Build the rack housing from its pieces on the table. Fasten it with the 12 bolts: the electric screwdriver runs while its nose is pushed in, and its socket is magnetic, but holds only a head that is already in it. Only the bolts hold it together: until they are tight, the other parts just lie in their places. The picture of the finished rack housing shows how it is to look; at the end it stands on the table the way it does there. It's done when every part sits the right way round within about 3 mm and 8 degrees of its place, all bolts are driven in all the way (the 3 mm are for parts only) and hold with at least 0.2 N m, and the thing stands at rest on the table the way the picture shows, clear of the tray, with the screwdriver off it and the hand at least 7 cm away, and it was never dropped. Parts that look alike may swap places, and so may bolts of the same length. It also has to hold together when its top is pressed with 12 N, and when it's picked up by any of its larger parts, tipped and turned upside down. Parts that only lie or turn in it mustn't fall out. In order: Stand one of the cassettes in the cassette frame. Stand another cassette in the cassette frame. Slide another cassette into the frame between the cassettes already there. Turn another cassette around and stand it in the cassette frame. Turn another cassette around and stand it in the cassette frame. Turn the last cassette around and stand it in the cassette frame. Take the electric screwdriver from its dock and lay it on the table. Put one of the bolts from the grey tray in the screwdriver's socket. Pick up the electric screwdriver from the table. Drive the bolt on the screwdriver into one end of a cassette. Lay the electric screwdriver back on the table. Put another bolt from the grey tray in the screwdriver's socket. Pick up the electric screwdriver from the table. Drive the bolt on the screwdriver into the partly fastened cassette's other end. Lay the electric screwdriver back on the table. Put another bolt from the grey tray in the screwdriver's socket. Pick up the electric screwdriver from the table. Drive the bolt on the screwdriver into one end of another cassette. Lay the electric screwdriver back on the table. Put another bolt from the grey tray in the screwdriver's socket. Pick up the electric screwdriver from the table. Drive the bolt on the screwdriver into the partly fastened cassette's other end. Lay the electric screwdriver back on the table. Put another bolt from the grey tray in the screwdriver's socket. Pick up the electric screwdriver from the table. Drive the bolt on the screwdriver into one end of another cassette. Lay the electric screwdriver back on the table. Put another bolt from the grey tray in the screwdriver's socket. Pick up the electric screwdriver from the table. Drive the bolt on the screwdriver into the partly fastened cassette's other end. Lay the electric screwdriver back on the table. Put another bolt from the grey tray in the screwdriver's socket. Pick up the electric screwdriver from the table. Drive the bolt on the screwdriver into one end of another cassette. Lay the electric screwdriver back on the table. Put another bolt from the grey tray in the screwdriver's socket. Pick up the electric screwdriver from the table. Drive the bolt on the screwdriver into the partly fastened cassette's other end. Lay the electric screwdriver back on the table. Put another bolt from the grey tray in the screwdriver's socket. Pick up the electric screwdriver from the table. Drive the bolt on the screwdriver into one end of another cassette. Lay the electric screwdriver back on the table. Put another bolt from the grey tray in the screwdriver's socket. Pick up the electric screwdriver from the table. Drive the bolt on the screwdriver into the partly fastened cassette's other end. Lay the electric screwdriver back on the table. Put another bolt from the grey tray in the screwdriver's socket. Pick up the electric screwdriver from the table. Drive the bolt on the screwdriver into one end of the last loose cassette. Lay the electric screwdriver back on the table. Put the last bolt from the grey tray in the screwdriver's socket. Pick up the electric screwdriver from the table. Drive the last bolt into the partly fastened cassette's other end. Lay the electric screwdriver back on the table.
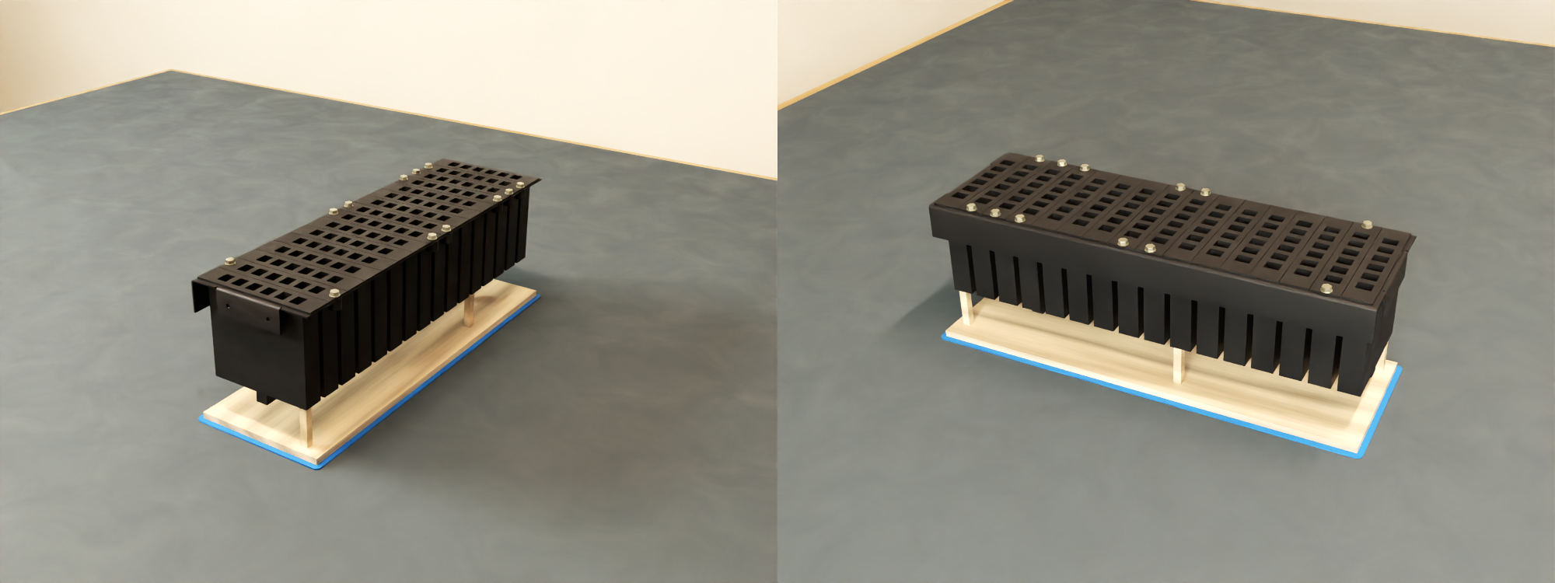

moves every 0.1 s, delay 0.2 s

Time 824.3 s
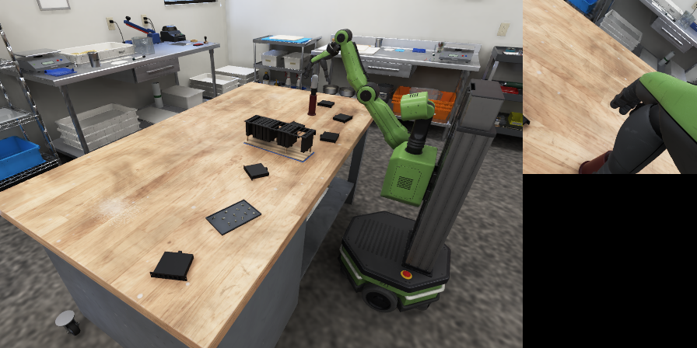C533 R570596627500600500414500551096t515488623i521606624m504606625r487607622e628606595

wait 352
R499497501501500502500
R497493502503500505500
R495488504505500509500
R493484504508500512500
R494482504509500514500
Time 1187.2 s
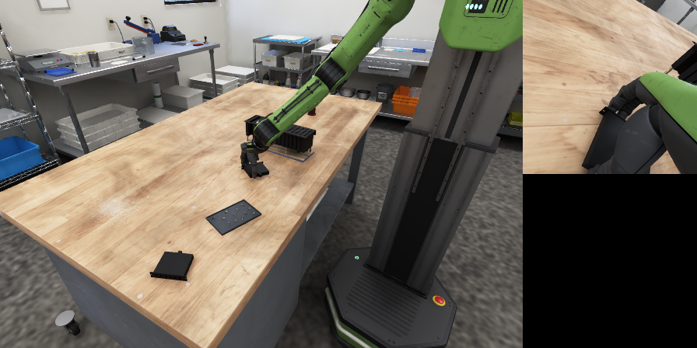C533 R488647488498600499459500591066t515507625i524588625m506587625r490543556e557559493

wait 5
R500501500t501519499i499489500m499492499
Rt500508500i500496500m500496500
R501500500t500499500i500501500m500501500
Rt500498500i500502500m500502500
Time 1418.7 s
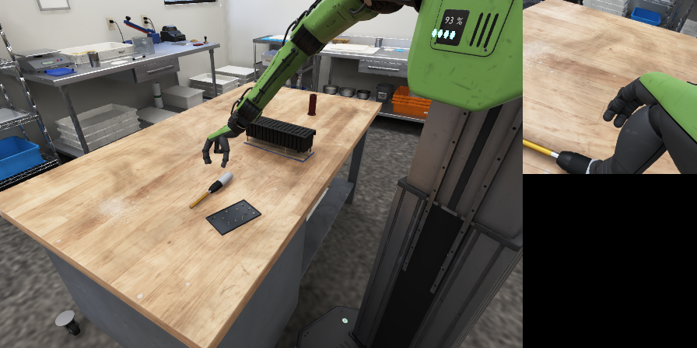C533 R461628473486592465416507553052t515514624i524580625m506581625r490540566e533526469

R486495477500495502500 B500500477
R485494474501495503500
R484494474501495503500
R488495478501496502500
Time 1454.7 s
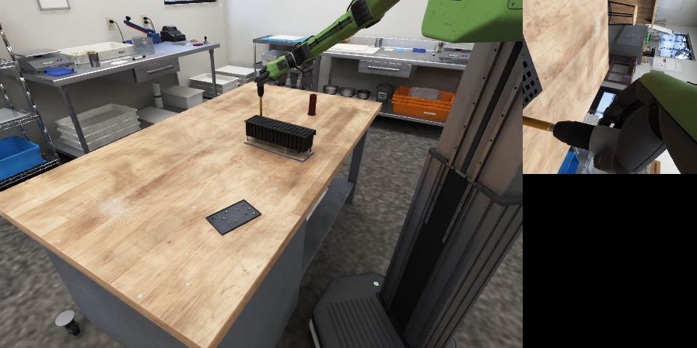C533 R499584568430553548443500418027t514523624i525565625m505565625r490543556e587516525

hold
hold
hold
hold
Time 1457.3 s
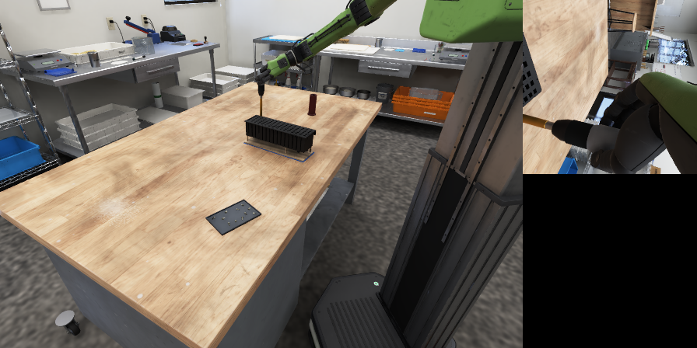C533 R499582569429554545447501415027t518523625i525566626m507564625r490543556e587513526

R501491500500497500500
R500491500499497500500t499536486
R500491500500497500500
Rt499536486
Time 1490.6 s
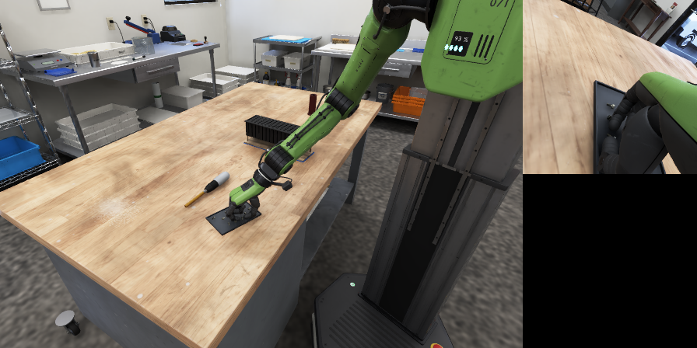C533 R483652421490599496406489469003t517535605i518560608m506544574r490540566e563576474

Rt500500502i500497500
Rt500503501i500494499
hold
Ri501495500
R499502500t501501501i501495500
Rt500501501
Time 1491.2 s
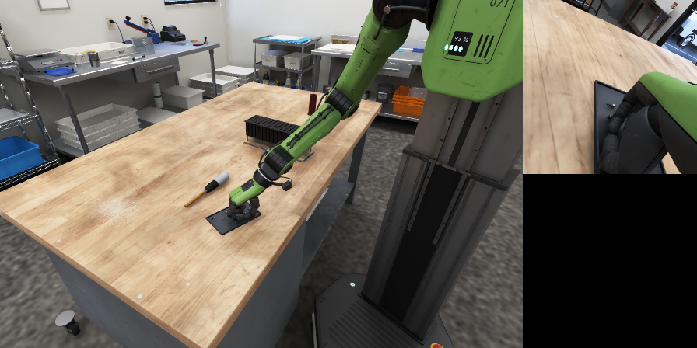C533 R483652421490599496406489469000t517537605i519555608m506544574r490540566e563576474

Rt500502501
Rt500498501i499500500
Rt501500500i500498499m500500499r500500499
Rt501502499i501496498m500500497r500500497
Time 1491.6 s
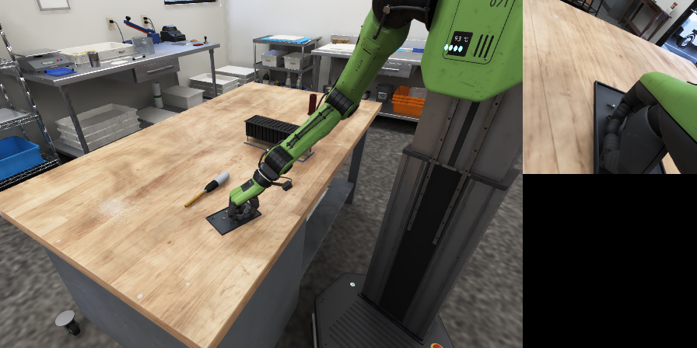C533 R483652421490599496406489469000t517539606i519552608m506544574r490540566e563576474

R500499501i501497498
R500496501m500500497r500500497
R500493500i500497498m500500497r500500497
R500491500m500500497
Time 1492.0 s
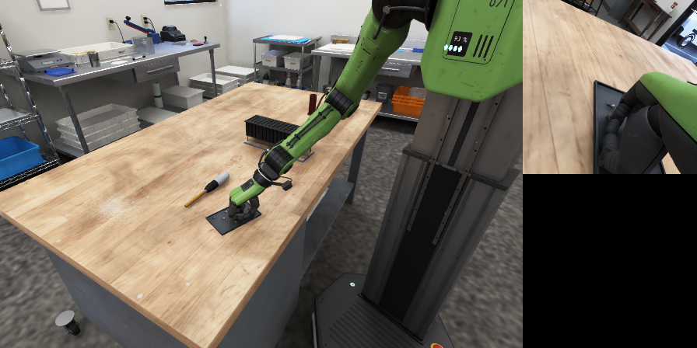C533 R483652421490599496406489469000t517538606i520551607m506544571r490540563e563575474

R499490502500501500500m500500497r500500497
R498490504500502500500m500500497
R498492505m500500497r500501498
R498494506500501500500r500501498
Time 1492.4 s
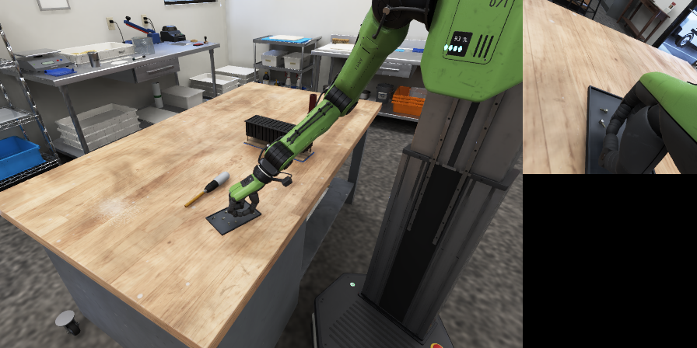C533 R483648422490599496405489470000t517538606i519551607m506544567r490541560e562574476

R498495507500502500500
R498495506r500501499
R499497504
R499499503
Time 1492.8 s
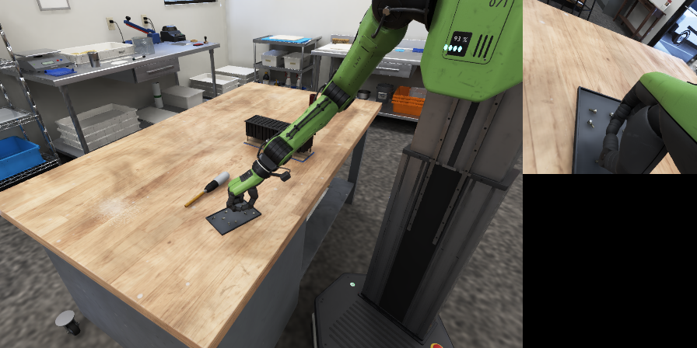C533 R482645425490599496405489472000t517538606i519551607m506544565r490542558e561571479

hold
hold
hold
hold
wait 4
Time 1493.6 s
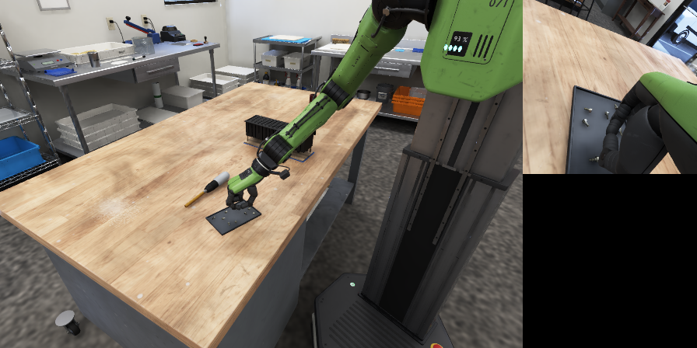C533 R482645426489599496405489472000t518538606i519551607m506544565r490542557e560570481

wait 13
Rt500503498
Ri501497499
hold
hold
hold
hold
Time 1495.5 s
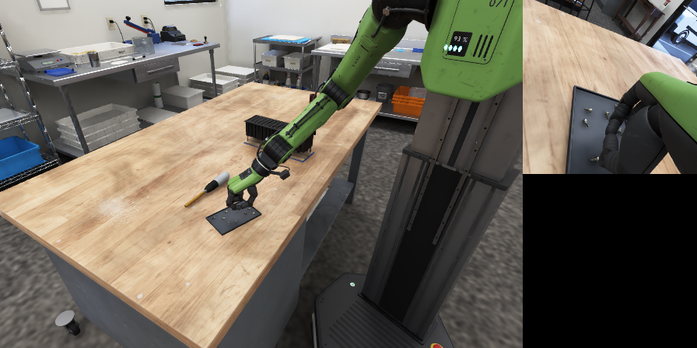C533 R482645426489599496405489472000t517538606i520551608m506544565r490542557e560570481

hold
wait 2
R500497500
R500491500e499493501
R500484500e500485500
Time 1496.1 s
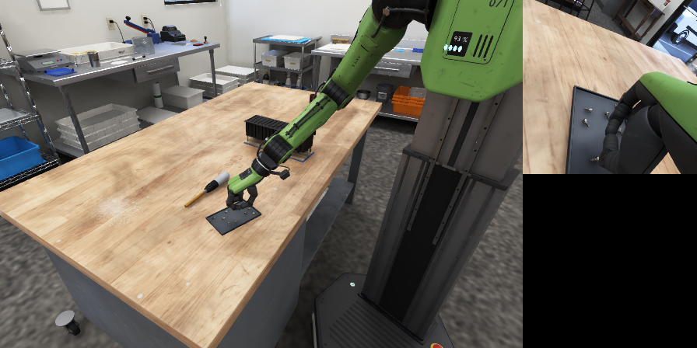C533 R482645426489599496405489472000t517538606i520551608m506544565r490542557e560570481

R500480499e500480499
R500481499e500481499
R500487500
R500495500
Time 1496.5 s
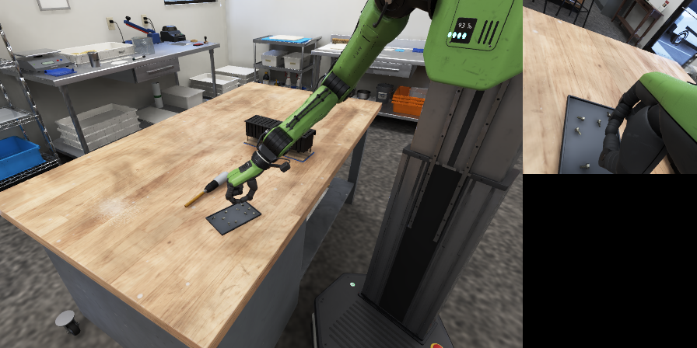C533 R482637426489599496405489472000t517538606i520551608m506544565r490542557e560565481

hold
R500499500
hold
hold
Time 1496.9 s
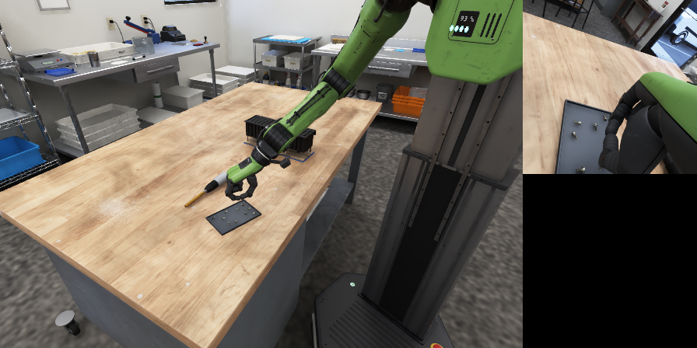C533 R482635426489599496405489472000t517538606i520551608m506544565r490542557e560562482

hold
R500500498 B500500508
R500500490500499500500 B500500524
R499500477500496501500 B500500542
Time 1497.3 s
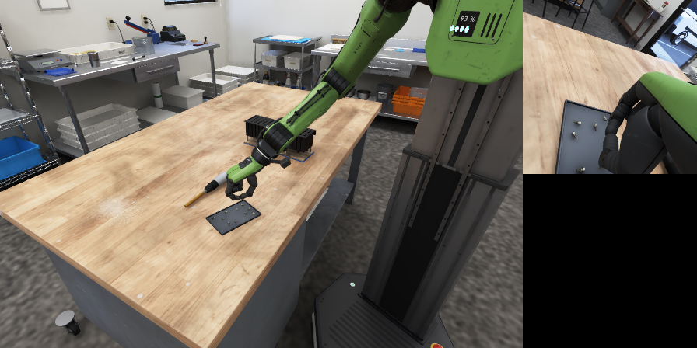C533 R482635425489599496405489472000t517538606i520551608m506544565r490542557e560562482

R500500468501494502500 B500500556
R502501468501495501500 B500500564
R503500476501496501500 B500500566
R503500487 B500500562
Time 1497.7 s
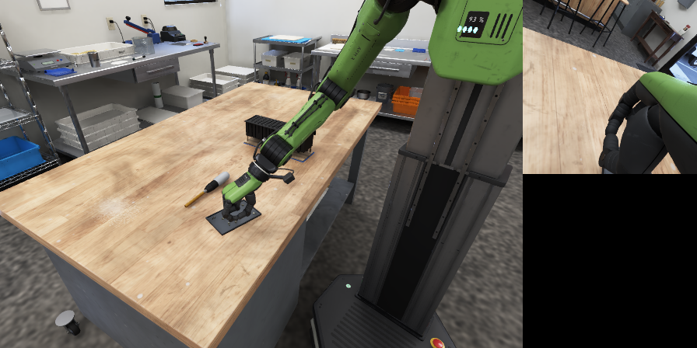C533 R482635398488599495412487454000t517538606i520551608m506544565r490542557e554566469

R501500499 B500500552
R498500511499502499500 B500500539
R494499522499504499500 B500500522
R491499528499505498500 B503500506
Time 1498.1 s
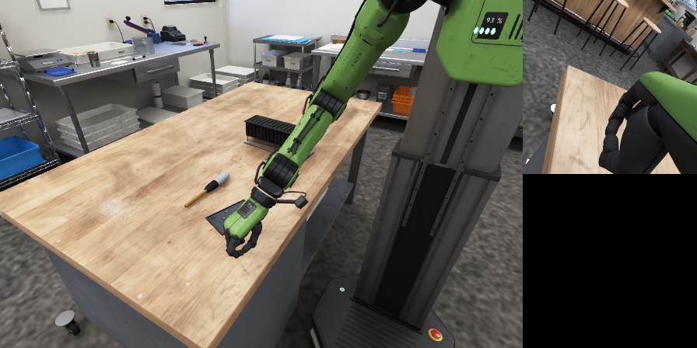C533 R487636371489599493423487438000t517538606i520551608m506544565r490542557e547570452

R491499529500505498500 B511500499
R493500522500504499500 B523500498
R495501510500502499500 B535500499
R496502501 B545500500
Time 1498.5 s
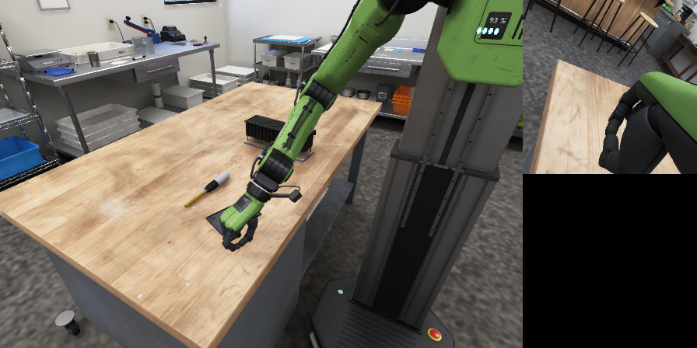C533 R483635377491599493420488442000t517538606i520551608m506544565r490542557e540564456

R498501498 B553500500
R500500499501500500500 B560500500
B564500500
B565500500
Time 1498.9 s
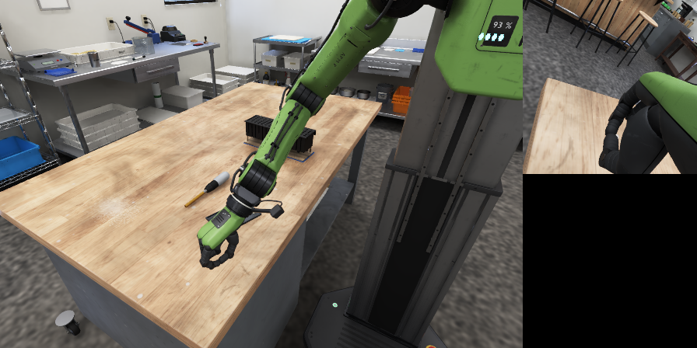C533 R471635361491599493419489443000t517538606i520551608m506544565r490542557e529562443

B564500500
B561500500
B555500500
B547500500
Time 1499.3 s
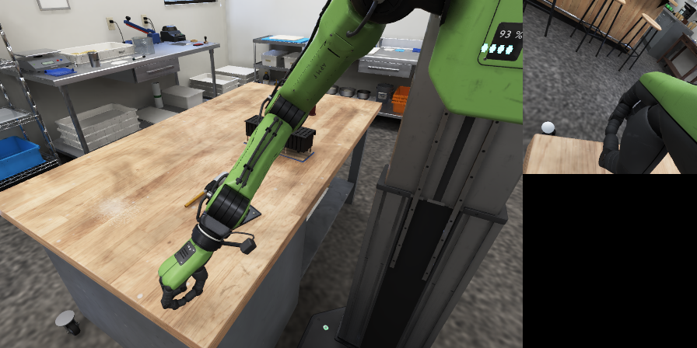C533 R457635337491599493419489443000t517538606i520551608m506544565r490542557e515562419

B537500500
Rt501503498 B526500500
B514500500
hold
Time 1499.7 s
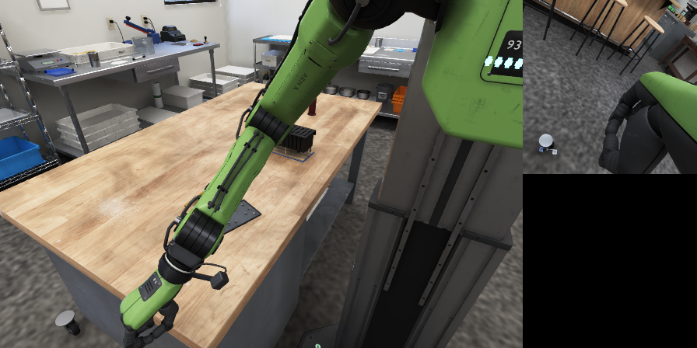C533 R447635321491599494419489443000t517538606i520551608m506544565r490542557e504562401

hold
hold
hold
hold
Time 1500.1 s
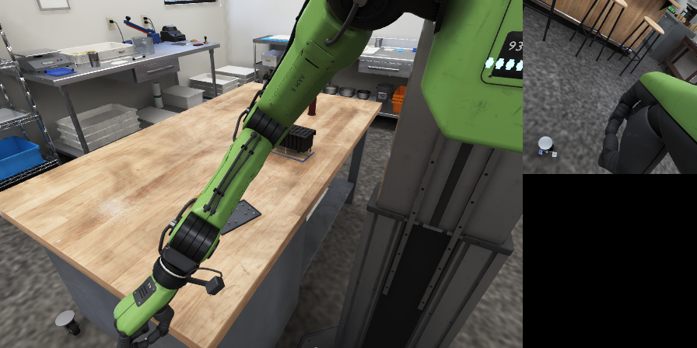C533 R447635319491599493419489443000t517538605i520551608m506544565r490542557e502562398

hold
hold
hold
hold
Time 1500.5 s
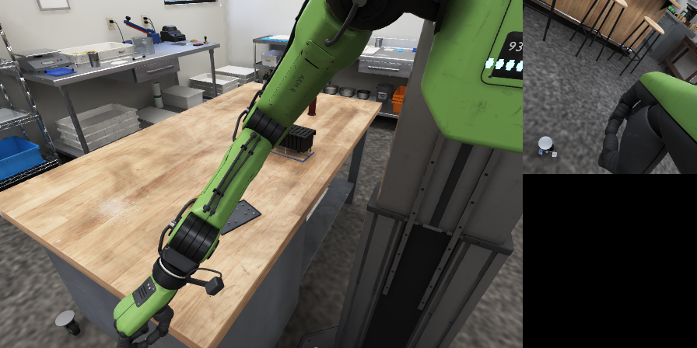C533 R446635319491599493419489443000t517538605i520551608m506544565r490542557e502562398

hold
hold
hold
hold
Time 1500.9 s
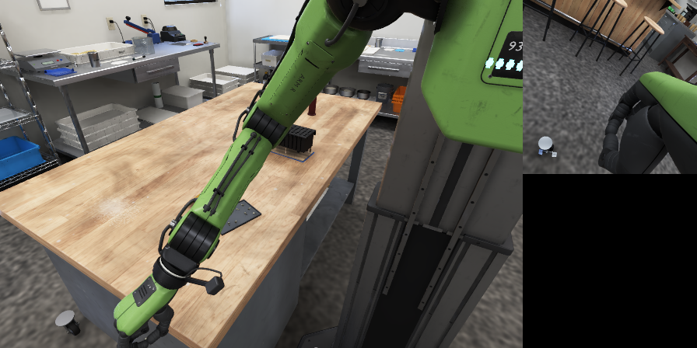C533 R446635319491599493419489443000t517538605i520551608m506544565r490542557e502562398

hold
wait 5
R500498503500501500500
R501493513500503498500
R502490526500507496500
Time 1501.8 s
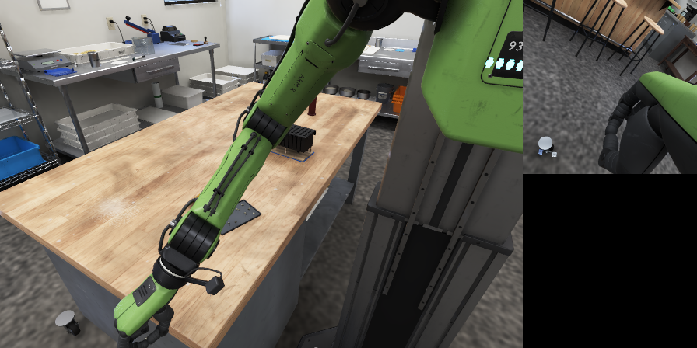C533 R446635319491599493419489443000t517538605i520551608m506544565r490542557e502562398

R504492538499511493500
R506498547499514491500
R506506550500516491500
R505511550501516491500
